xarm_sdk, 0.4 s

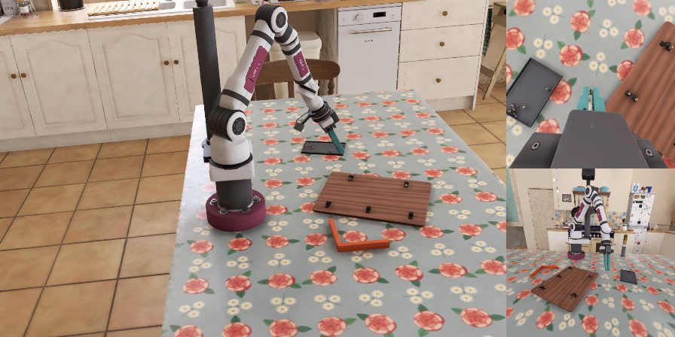R 347 252 65, 43 6 -90, 14 -99 0, 6. Camera 45 -1306 819, 1 89 -46, 100 -4 -7
arm.set_servo_cartesian([347.1, 252.2, 65.1, -179.9, -26.0, 8.2])
arm.set_gripper_position(65)

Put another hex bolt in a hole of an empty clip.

arm.set_servo_cartesian([348.2, 221.4, 64.3, -179.6, -20.6, 14.4])
arm.set_gripper_position(1)
